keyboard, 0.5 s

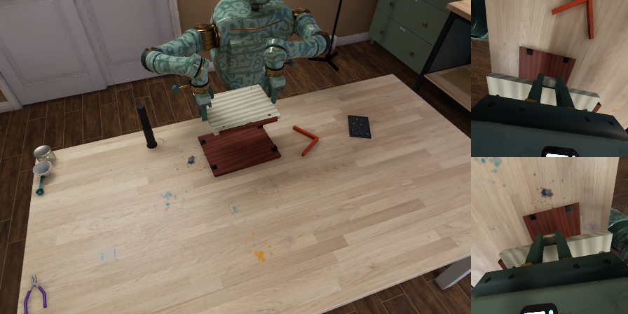R -136 790 929, 0 100 0, -35 0 94, 24. L 135 791 1028, 0 100 0, 34 0 -94, 24. Base. Camera 1030, -1 74 67, 100 1 0

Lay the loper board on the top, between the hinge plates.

R> a2 f77 w1 x24 L> a1 f77 s1 x24
